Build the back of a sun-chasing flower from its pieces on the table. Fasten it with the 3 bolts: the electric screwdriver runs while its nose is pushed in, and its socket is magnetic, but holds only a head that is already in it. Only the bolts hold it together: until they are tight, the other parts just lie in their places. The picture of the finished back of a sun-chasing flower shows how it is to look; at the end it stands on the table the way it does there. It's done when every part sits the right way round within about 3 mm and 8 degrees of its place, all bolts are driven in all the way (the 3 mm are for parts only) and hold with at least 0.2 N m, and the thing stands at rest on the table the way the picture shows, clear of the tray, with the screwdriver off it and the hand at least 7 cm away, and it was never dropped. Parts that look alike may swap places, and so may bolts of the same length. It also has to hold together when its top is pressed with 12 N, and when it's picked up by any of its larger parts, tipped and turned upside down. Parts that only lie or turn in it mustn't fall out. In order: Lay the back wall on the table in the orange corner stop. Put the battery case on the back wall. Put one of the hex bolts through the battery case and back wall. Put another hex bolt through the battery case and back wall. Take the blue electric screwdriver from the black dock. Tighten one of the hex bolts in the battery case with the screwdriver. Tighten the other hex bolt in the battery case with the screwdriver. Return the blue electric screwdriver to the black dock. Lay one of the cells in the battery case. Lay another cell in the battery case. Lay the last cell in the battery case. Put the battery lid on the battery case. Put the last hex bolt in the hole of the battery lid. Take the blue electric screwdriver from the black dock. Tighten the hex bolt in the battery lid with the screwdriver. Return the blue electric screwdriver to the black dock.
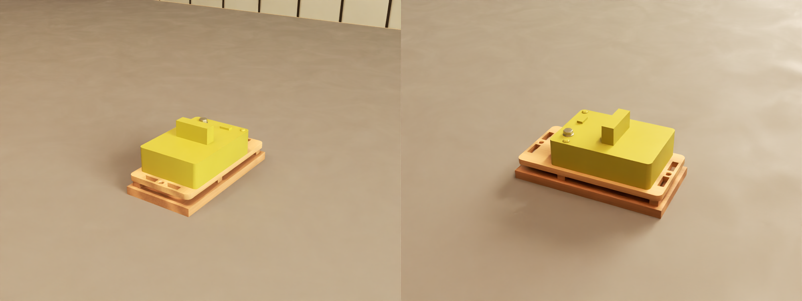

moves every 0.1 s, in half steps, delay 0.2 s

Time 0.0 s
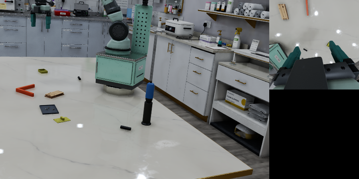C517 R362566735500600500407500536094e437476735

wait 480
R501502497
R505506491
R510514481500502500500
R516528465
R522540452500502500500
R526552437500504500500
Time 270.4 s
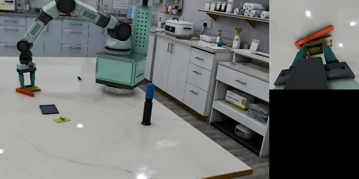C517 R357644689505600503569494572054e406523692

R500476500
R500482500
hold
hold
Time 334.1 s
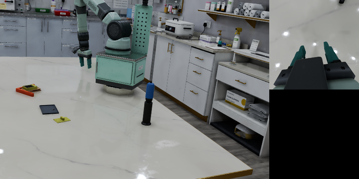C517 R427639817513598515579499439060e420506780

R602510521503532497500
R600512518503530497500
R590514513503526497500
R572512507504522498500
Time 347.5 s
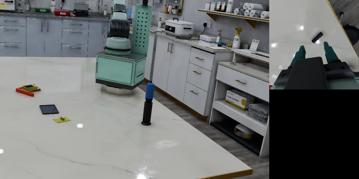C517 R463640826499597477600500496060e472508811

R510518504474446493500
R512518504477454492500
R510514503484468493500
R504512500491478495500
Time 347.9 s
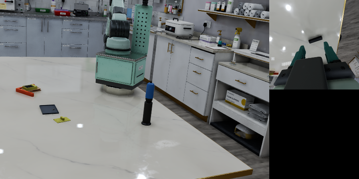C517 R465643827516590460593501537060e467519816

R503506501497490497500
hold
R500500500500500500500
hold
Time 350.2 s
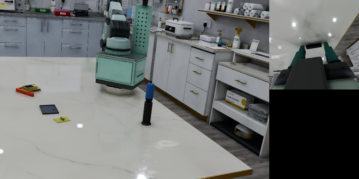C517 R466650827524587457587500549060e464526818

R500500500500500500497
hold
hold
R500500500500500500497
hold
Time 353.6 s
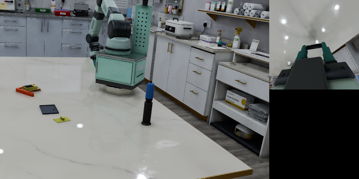C517 R442642825535590476554501584048e444517808

R407484467501444508500
R410486465501446508500e456484462
R406488460502444510500
R407492456501446508500
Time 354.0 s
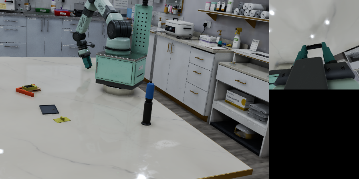C517 R422639819537593494516501599048e433513799

R404496450499446509500
R408498444497446510500
R413496440497448508500e467498466
R415496429497448508500
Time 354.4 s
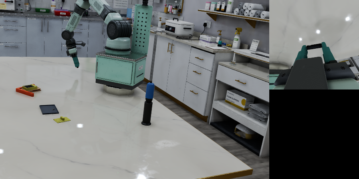C517 R402637809530595507475500597048e424512790

R423498423497448508500
R429496421496448506500
R434496423496450506500e476500467
R435498419494450507500
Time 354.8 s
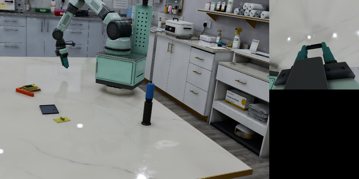C517 R385637794520597515440500580048e416511781

R439500415493450505500
R443498409493450505500
R446496403493450505500
R451494401493450503500e479508470
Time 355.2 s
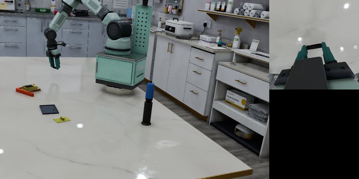C517 R372636776511598517415501553048e411512773

R457496401493450503500
R462500397493450503500
R469502398492452501500
R475502396491454499500e478518472
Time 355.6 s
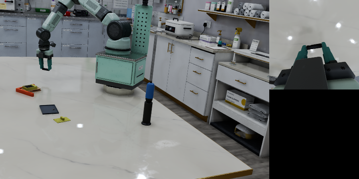C517 R363635757504599514403500522048e408513768

R479500394491454499500
R483500395494452500500
R488502397493452499500e478522468
R494502395493454499500
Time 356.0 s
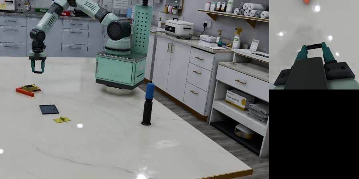C517 R357636732499600508401500483048e402517759

R498504393493454499500
R502504389492452497500
R505504396494456496500e479532463
R509504406495460498500
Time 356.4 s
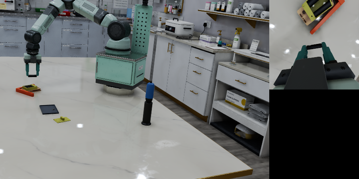C517 R356636710498600503413500450048e397523750

R509508427495466498500
R507506448497476497500
R502504469499486498500
R500502485
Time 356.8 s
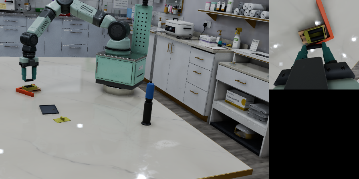C517 R358638692501600499430500428048e394528744

R500502496498498501500
hold
hold
hold
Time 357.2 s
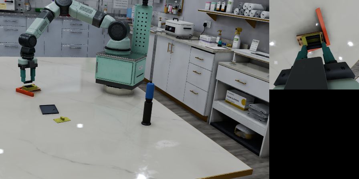C517 R358638689501600499434500425048e394529743

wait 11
R500500500502500499500
hold
hold
hold
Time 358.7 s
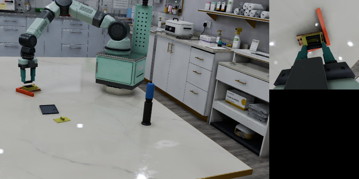C517 R358638689501600499434500425048e394529742

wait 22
R500502500498500501500
R504506498497500503500
R505510496496500506500
R504512494495500509500
R504512494494500511500
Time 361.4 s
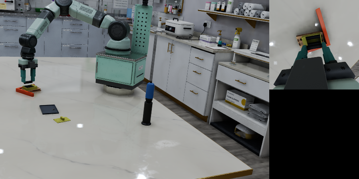C517 R358639689500600498433498425048e394528742

R504508494495500509500
R502504495496500506500
hold
hold
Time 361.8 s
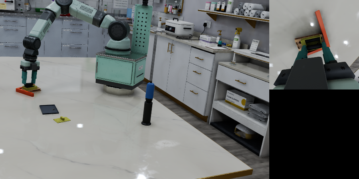C517 R359641687493600494434491426048e394527742

R500500500
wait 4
R500504500
R500508500
R501508502
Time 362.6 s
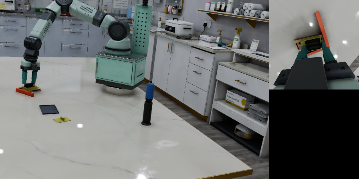C517 R359641687493600494434490426048e394527742

R501506502502500499500
R500506500505500496500
R500506500509500494500
R500504500509500494500
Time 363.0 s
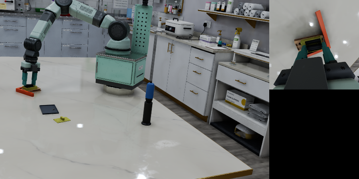C517 R359643687494600495434492426048e394528741

R501504502506500493500
R503504501504500494500
R501502502505500496500
R500502500
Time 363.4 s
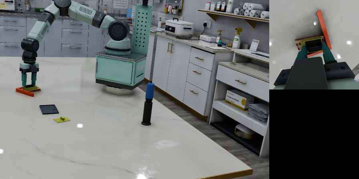C517 R359644688498600500434498425048e393530739

R501502502
hold
R500502500
R497504499
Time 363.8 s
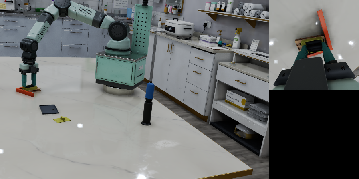C517 R359644688499600501434500425048e393531738

R497506497
hold
R500500500
hold
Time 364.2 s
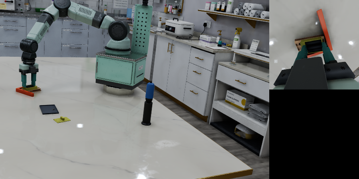C517 R359645688499600502434501425048e392532738

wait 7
R499500498500500500506
hold
hold
hold
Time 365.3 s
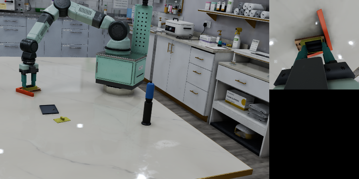C517 R359645688499600501434500425053e392531738

R500496500
R500486500
R499476498
R499474498
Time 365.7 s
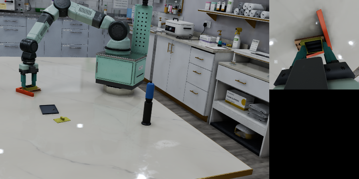C517 R359644687499600501434500425054e392531738

R502480499
R503490501
hold
hold
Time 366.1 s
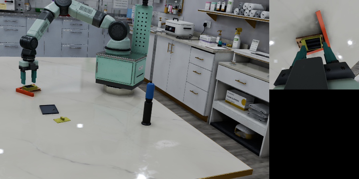C517 R359640687499600501434500425054e394528739

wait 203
R500500500500500500460
R500500500503500501460
R499502503506500504460
R500502504508500510460
R499500507512500513463
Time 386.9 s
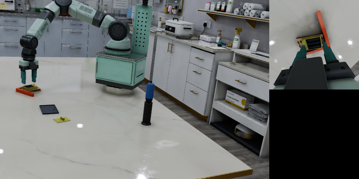C517 R359639687498600502434501425044e394527737

R499500509512500514500
R499502509513498516500
R499502509513500516500
R500502506513500516500
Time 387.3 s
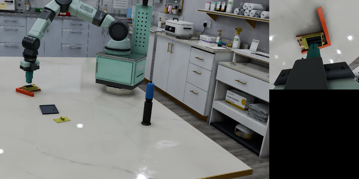C517 R359640689489599511434501425000e395523730

R501502508514500514500
R501502508513500512500
R499506507508500510500
R499510503505500507500e498508490
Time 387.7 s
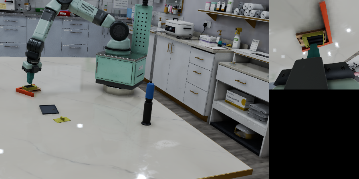C517 R359640690479596519434500425000e397520724

R498512501
R499510498
hold
R502502499
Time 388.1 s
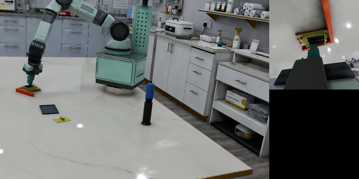C517 R359642691474594523434500425000e397522721

hold
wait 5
R500502500
R500504500
R500504500
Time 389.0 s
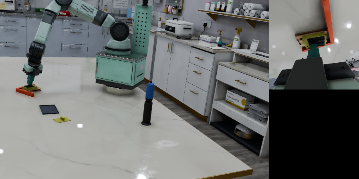C517 R359643691475594523434500425000e397522720

R499504498
R500504500
R501504502
R501504502
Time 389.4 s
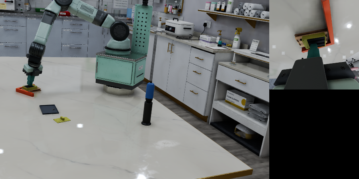C517 R359644691475594523434500425000e396523720

R500500500
hold
hold
hold
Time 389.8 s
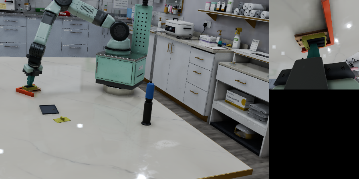C517 R359644691475594523434500425000e396523720

hold
hold
hold
hold
hold
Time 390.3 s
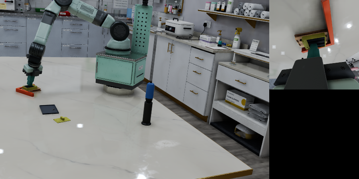C517 R359644691475594523434500425000e396523720

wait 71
R501502502
hold
hold
R499502503
hold
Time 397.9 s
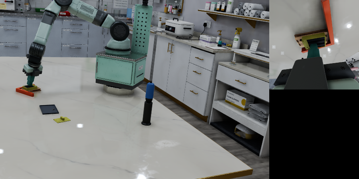C517 R359644691474594523434500425000e396523720

R499504503
R499504503
R499502503
hold
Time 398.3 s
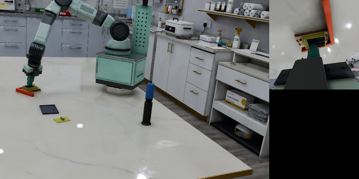C517 R359644691474594523434500425000e396523720

R499502503
hold
hold
hold
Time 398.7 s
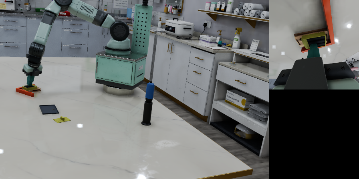C517 R358644692474594523434500425000e396523721

hold
hold
hold
hold
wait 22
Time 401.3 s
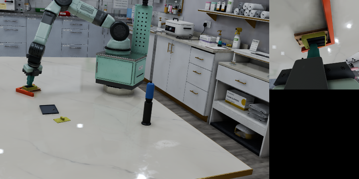C517 R358644692475594523434500425000e396523721

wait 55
R500500500
hold
hold
R500498500
